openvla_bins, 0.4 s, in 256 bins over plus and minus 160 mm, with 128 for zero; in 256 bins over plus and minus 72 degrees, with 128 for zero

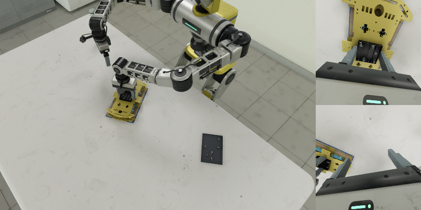R -285 -258 1345, 1 59 81, -43 -73 54, 110. L -159 -50 1289, 3 60 80, -96 -21 20, 63. Base. Camera 1822, -1 -60 -80

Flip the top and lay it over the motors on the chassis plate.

128 128 128 128 128 128 255 126 130 128 128 127 129 122 128 128 128
